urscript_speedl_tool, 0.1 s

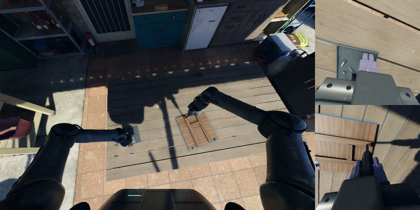R 268 802 247, 0 100 0, -63 0 78, 29. L -226 987 36, 0 100 0, -95 0 -32, 2. Base. Head 0 69. Camera 1002, 0 93 36, 100 0 0

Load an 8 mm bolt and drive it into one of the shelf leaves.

speedl(in_tool([-0.002, 0.001, 0.049, 0.00, 0.00, 0.00]), a=5) # right
rq_move(255) # right
speedl(in_tool([0.000, 0.000, 0.000, 0.00, 0.00, 0.00]), a=5) # left
rq_move(255) # left
set_base([0.000, 0.000, 0.00])
set_head([0.00, 0.00])
